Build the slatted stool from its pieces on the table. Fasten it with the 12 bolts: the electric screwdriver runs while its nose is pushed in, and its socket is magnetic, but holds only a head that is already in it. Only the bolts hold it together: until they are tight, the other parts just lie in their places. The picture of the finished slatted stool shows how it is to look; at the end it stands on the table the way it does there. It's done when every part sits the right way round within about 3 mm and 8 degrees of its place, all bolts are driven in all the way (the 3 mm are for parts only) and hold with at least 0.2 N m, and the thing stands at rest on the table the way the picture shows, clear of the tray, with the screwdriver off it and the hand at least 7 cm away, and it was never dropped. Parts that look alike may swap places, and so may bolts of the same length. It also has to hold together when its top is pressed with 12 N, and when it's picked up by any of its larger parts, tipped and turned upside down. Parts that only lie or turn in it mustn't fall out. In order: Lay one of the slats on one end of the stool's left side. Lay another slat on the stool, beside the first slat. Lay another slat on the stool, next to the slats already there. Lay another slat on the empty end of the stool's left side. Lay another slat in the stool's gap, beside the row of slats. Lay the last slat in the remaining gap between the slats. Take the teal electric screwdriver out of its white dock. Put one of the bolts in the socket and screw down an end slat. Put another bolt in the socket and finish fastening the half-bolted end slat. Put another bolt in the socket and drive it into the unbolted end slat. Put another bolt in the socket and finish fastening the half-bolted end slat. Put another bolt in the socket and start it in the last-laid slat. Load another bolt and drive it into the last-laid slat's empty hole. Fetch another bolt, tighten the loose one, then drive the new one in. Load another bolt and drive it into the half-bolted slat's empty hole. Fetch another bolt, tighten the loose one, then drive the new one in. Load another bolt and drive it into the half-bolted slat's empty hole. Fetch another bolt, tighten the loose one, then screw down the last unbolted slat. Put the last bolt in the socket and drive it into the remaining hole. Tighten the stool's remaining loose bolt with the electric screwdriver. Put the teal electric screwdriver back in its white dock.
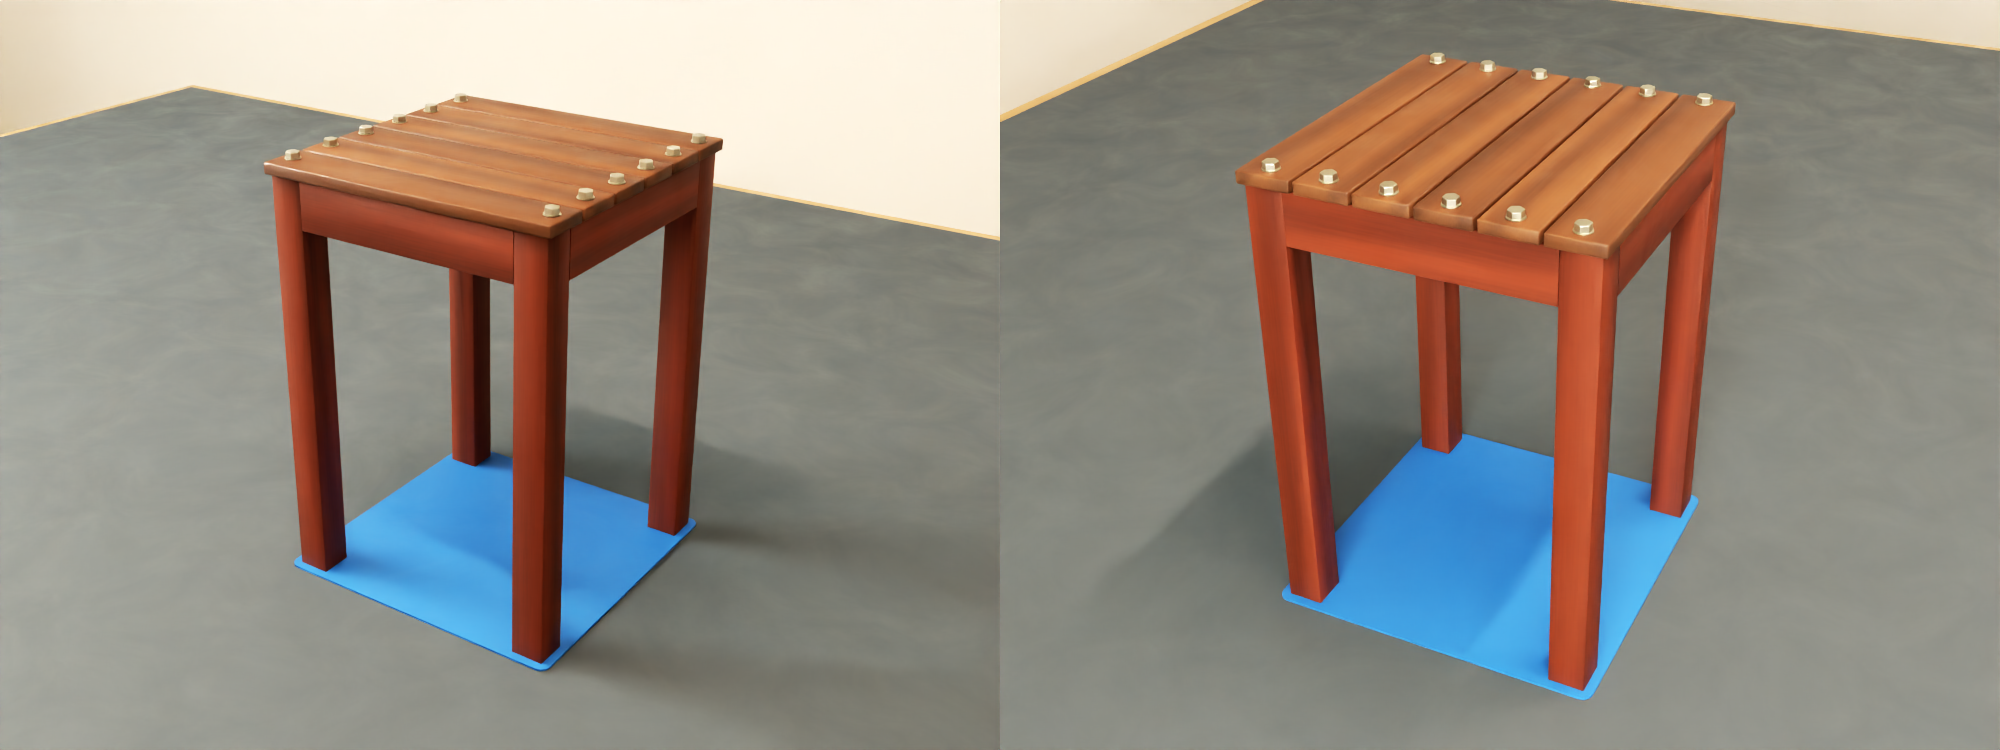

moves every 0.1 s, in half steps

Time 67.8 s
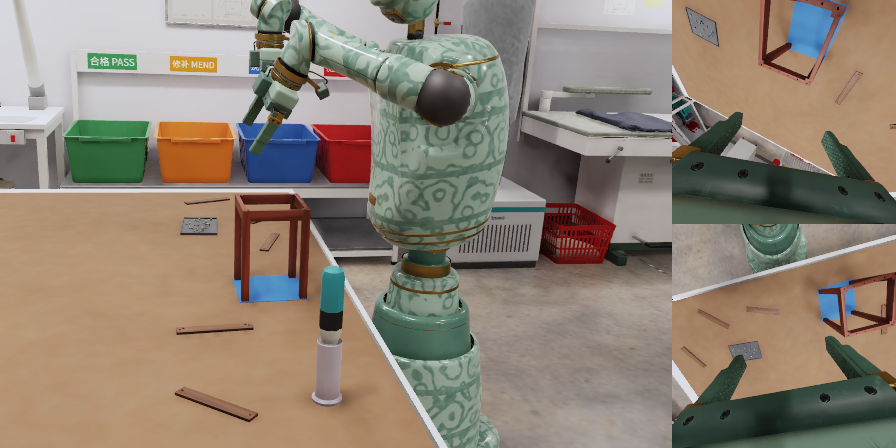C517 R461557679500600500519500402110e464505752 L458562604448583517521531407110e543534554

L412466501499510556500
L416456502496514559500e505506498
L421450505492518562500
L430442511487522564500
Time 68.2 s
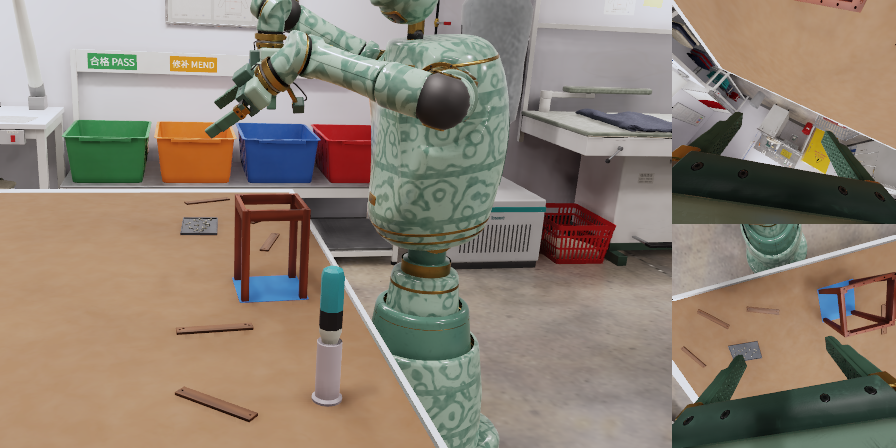C517 R461557679500600500519500402110e464505752 L440554604420556521497531405110e543535553

L443438516482526566500e503508499
L458434525477532568500
L475436537472536569500
L493442547468540567500e503510499
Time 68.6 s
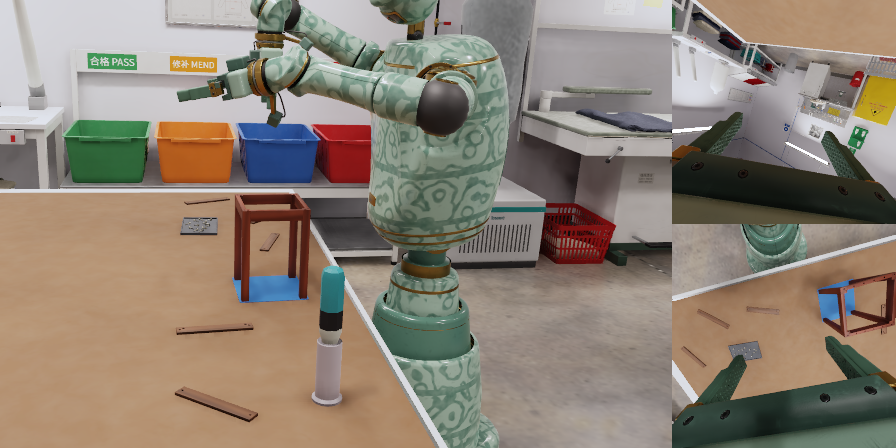C517 R461557679500600500519500402110e464505752 L432541610409520535465505407110e543538553

L512448558466546568500
L531456568461550568500
L548470575459552565500
L563484580456556561500e495504502
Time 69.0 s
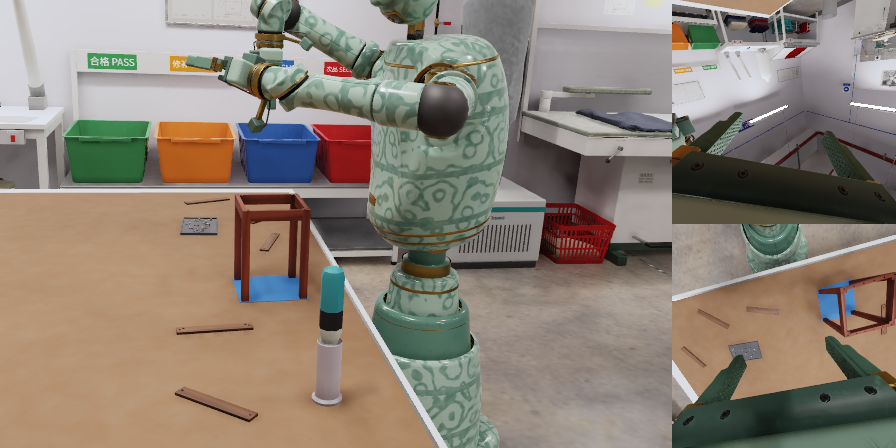C517 R461557679500600500519500402110e464505752 L438533624424494565443458429110e543539553

L574496580455558559500
L583516576451558553500
L583528565451558548500e486502503
L582542553448556543500
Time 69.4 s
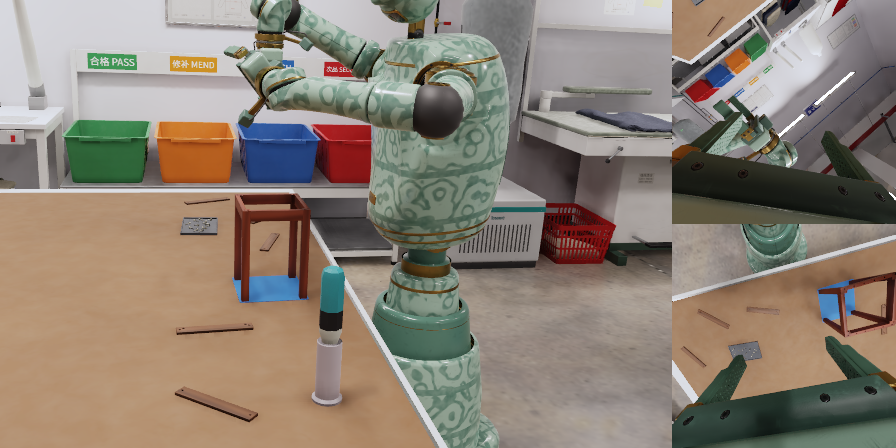C517 R461558679500600500519500402110e464505752 L454537639458500591446420475110e541539554

L575556537446554538500e481500505
L569564522442550533500
L557572505440546526500e480498506
L547576488440540522500
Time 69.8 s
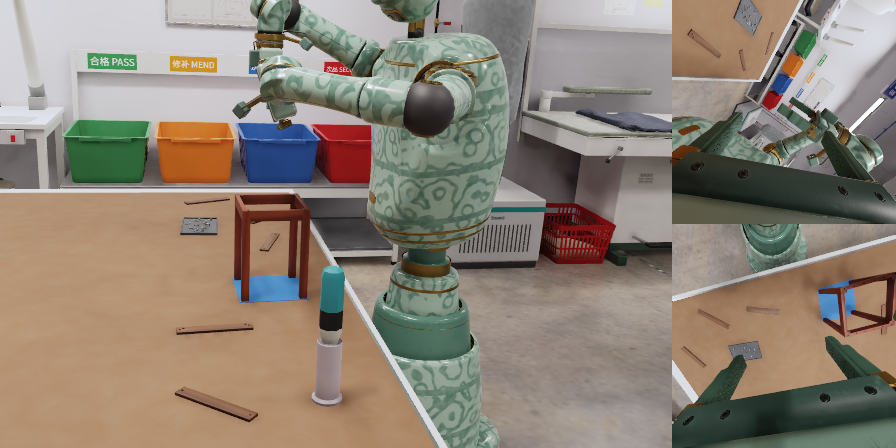C517 R461557679500600500519500402110e464505752 L467551642487532594466410526110e537539555

L536580472440536517500e481498505
L526578457439532515500
L513570445441526511500e481500505
L508558438442520507500
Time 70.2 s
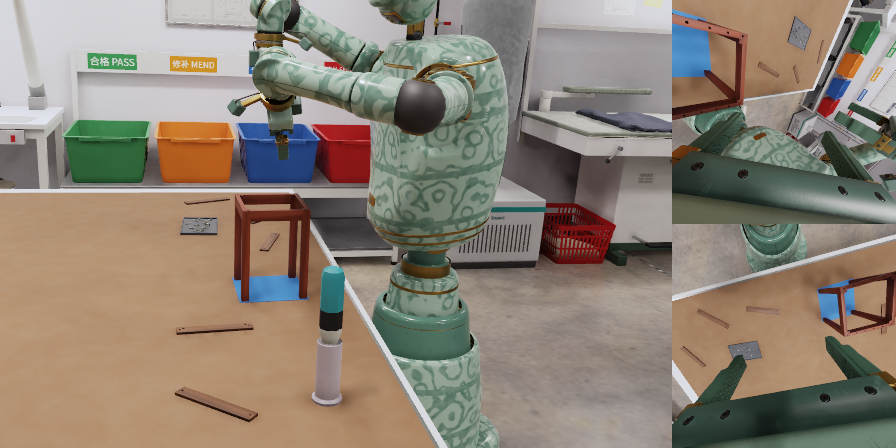C517 R461558679500600500519500402110e464505752 L472566633500567574484427566110e534538556

L505552434446514505500e484498506
L497540431447510505500e484498506
L493534431451506502500
L490524432454502501500e484496506
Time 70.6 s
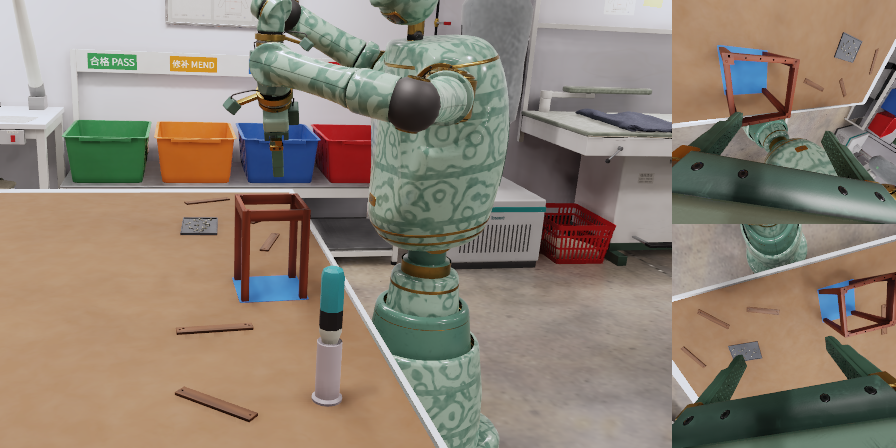C517 R461558679500600500519500402110e464506752 L471575619502589545490455589110e531537556

L489514436456500500500
L493510442461496500500e487498505
L493504447464494502500
L491500450469494502500e491500505
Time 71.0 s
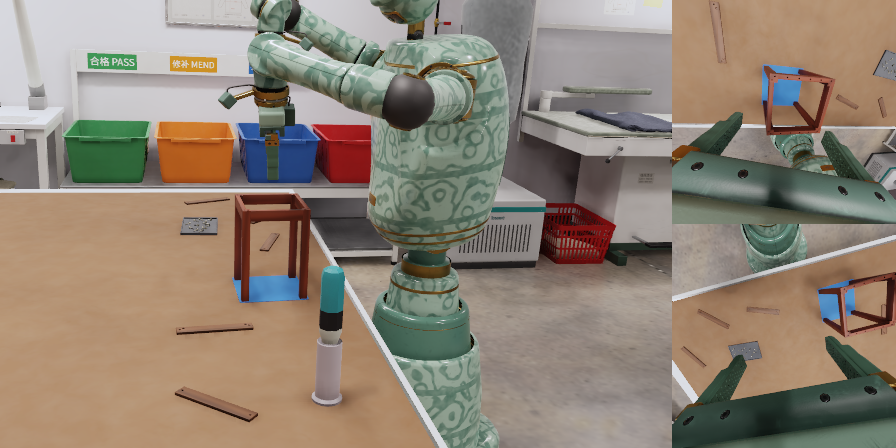C517 R461558679500600500519500402110e464505752 L469577607501598520488480597110e529537557

L491496457473494501500
L494496464478492501500e492500503
L496496470480492500500
L495494476485494500500e493502501
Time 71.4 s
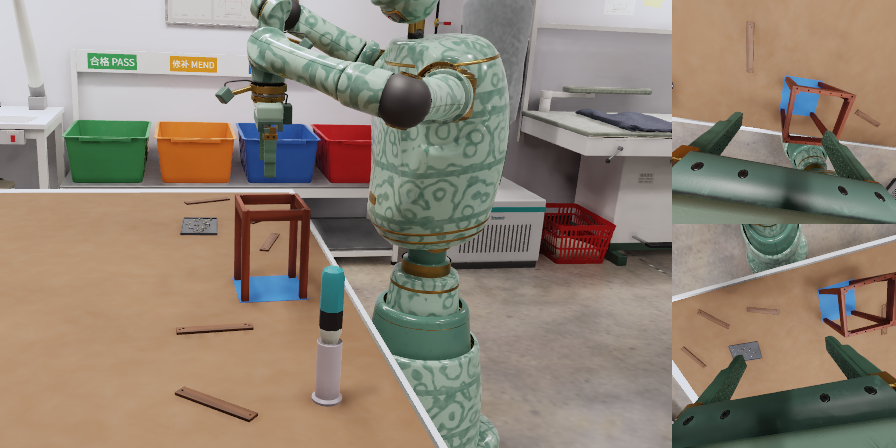C517 R461558679500600500519500402110e464505752 L468576600500600505483495598110e528536558

L495494481488494501500
L499496487491496500500
L500494491
L502498496497498501500
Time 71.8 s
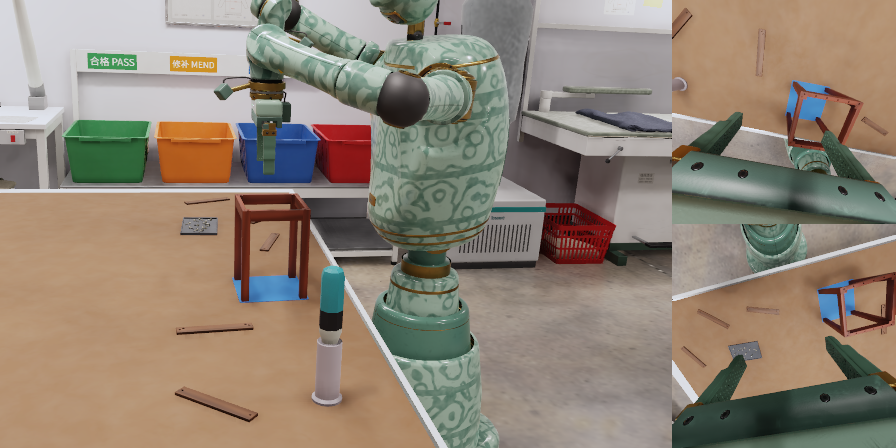C517 R461557679500600500519500402110e464505752 L467575597500600500480500598110e527536558

hold
hold
hold
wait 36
R502500501500500500460
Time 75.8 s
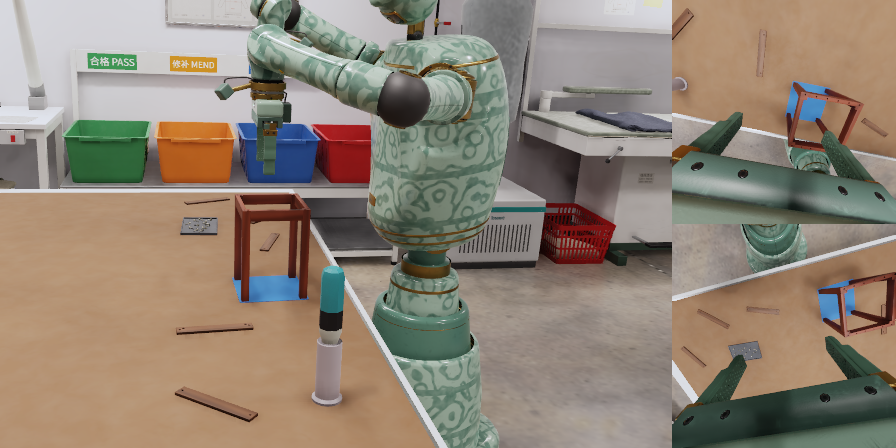C517 R461557679500600500519500402110e464505752 L467575597499600500480500598110e527536558

R500508504500506500460
R500522509500516500460
R502546516500532500460
R503570523500548500467
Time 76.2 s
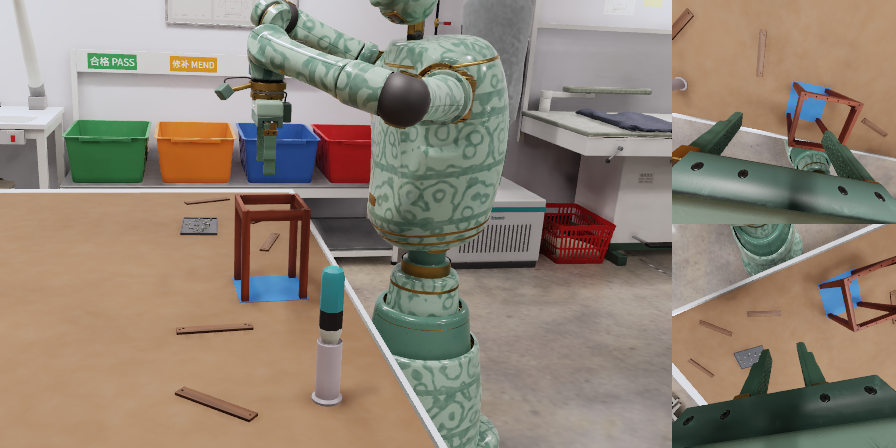C517 R461565681500600500503500400032e463508753 L467575597499600500480500598110e527536558

R502588529500560500500
R503596532500566500500
R503600534500568500500
R504602535500568500500
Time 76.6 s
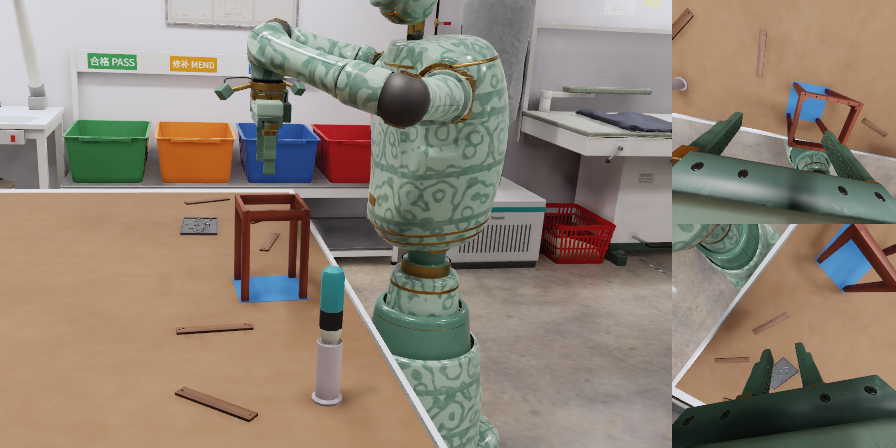C517 R462585688500600500457500410032e459521759 L467575597499600500480500598110e527536558

R504600535500568500500
R504598535499570502500
R504598535499570502500
R504596537500570500500
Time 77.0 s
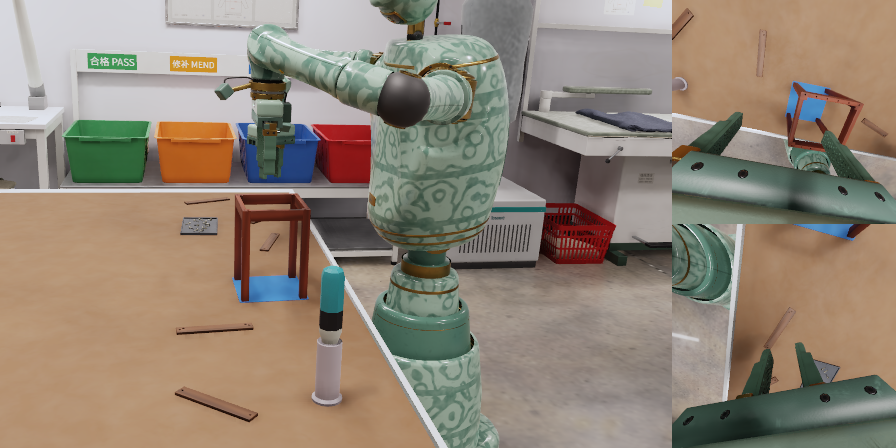C517 R462606695500600500419500442032e458535766 L467575597499600500480500598110e527536558

R504596535500568500500
R504598535500568500500
R505596533500566500500
R504590530499564502500
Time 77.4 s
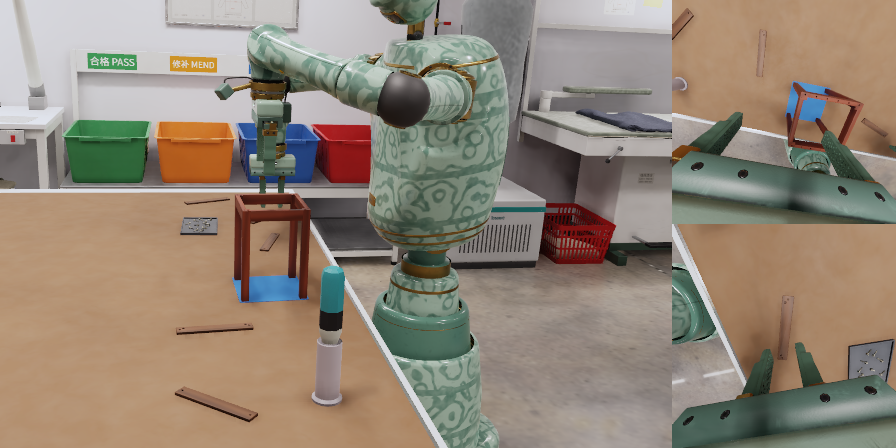C517 R463627702500600500401500487032e460551772 L467575597499600500480500598110e527536558

R504574526499554502500
R502552521499538502500
R501528512500520500500
R500512504500508500500
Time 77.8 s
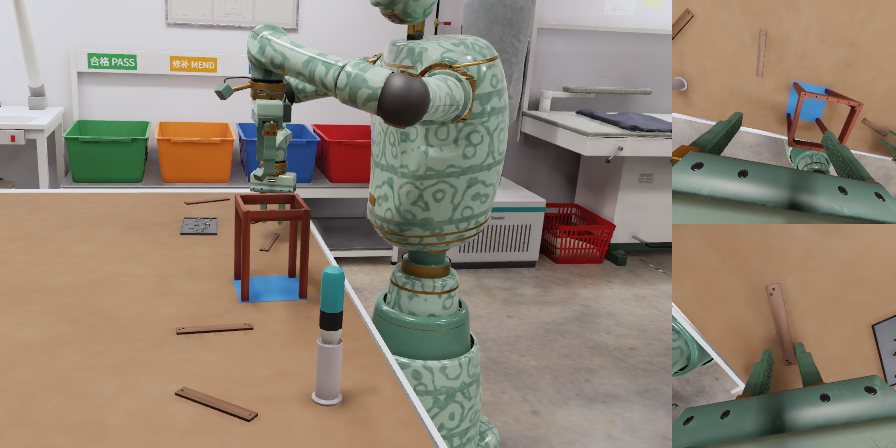C517 R464637706500600500401500511032e463559775 L467575597499600500480500598110e527536558

R500502500
hold
hold
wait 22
R500504500
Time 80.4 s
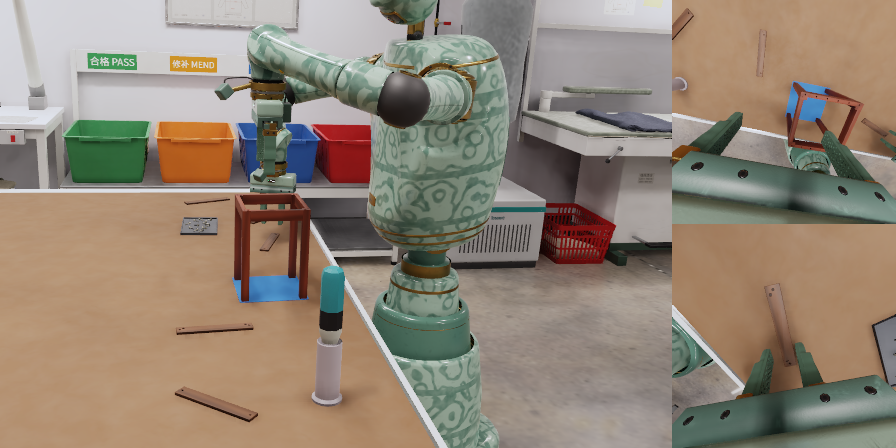C517 R463637706500600500401500511032e463560775 L467575597499600500480500598110e527536558

R499514502
R501526503500502500500
R501536503
R502538501
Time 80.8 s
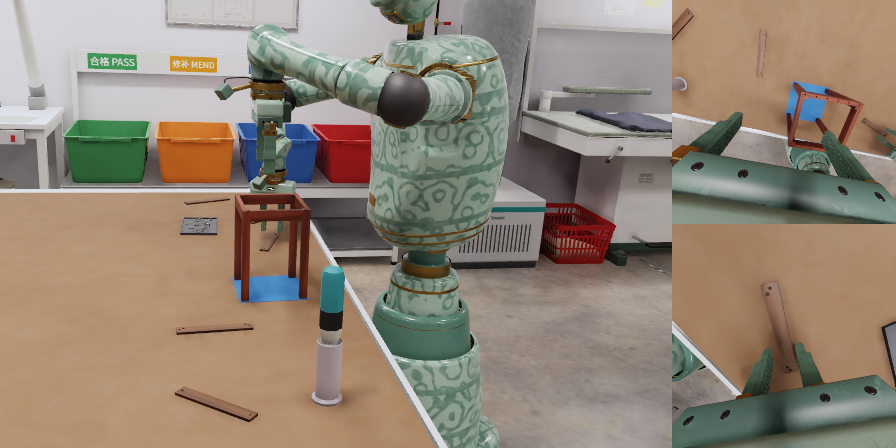C517 R463643706500600500401500512032e463563775 L467575597499600500480500598110e527536558

R500534500501502503500
R500526500
R500516500500500500500
R500508500
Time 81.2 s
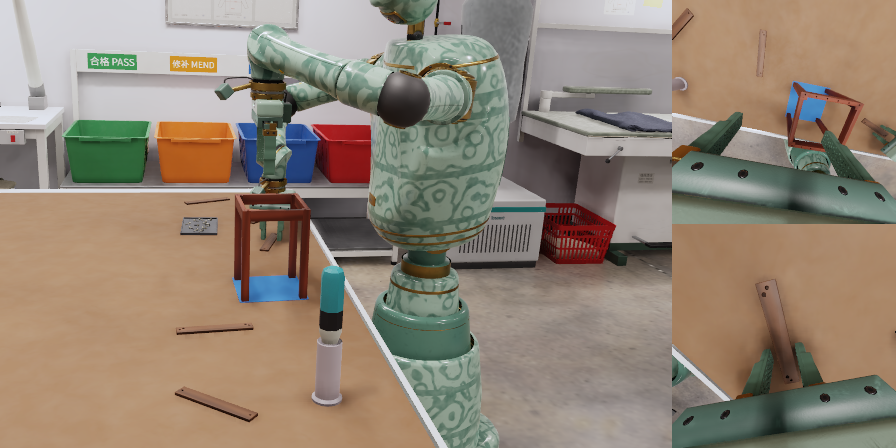C517 R463648706499600500401499513032e464566773 L467575597499600500480500598110e527536558

hold
hold
R502498501500500500497
R502498501500500500496
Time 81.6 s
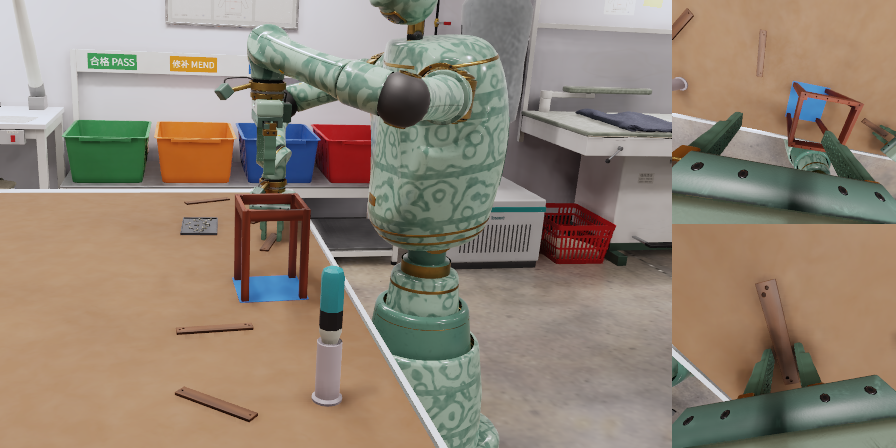C517 R463648706500600500401499513028e464566773 L467575597499600500480500598110e527536558

hold
R500500500500500500497
hold
R500500500500500500497
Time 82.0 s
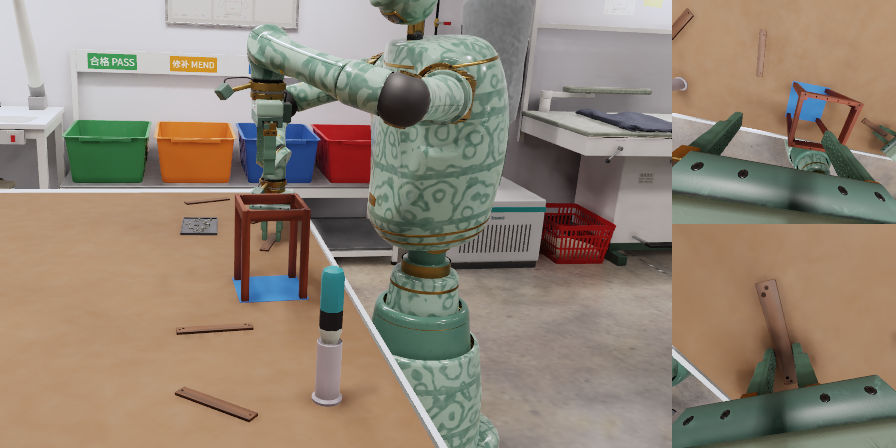C517 R463648706500600500401500513022e464566773 L467575597499600500480500598110e527536558

hold
R500498500500500500497
hold
hold
R502500501500500500496
R502500501500500500509
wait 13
R500498500499500502504
R500492500
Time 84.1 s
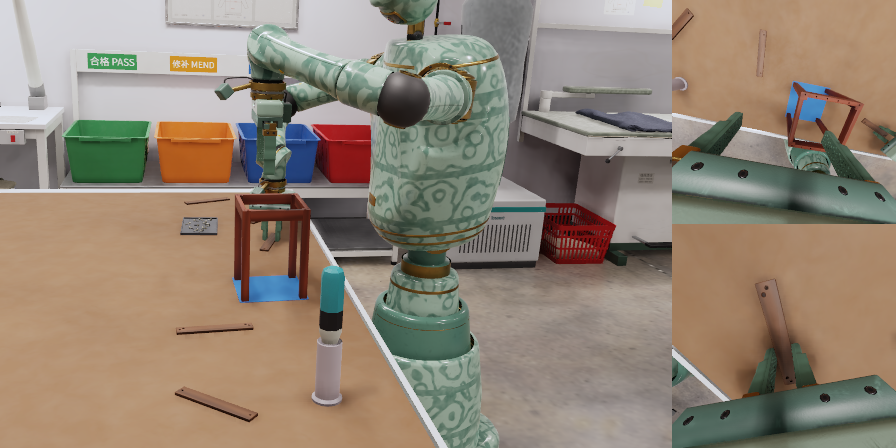C517 R463648706499600500401499513022e464566774 L467575597499600500480500598110e527536558

R500482500 L501498503500500500493
R500464491492494499500 L500498515509496500500
R497444481481488498500 L499496532519492502493
R497426468466476498500 L495494557536484503500
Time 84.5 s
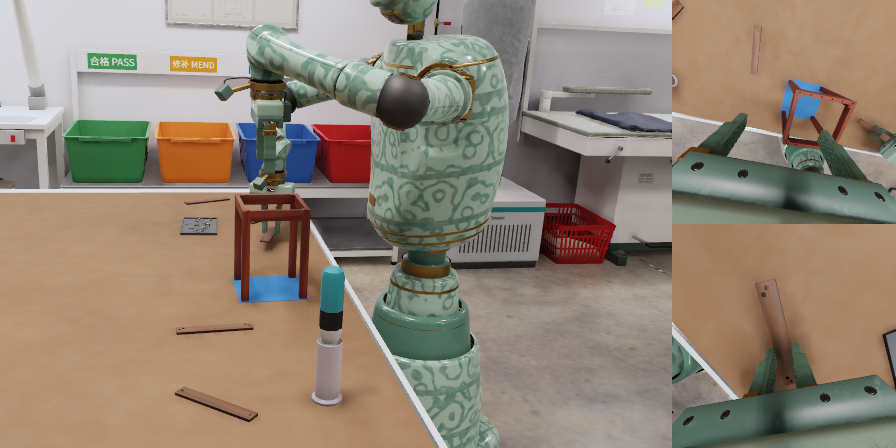C517 R463641704500600494400500509022e464563777 L467575600499600506477494597098e527537558

R495412456451466498500 L494488578550476505493
R492404448439460500500 L494486593560470502500
R488398447433456503500 L496484599565470500493e513564499
R487392446429458508500 L495482601569472497500
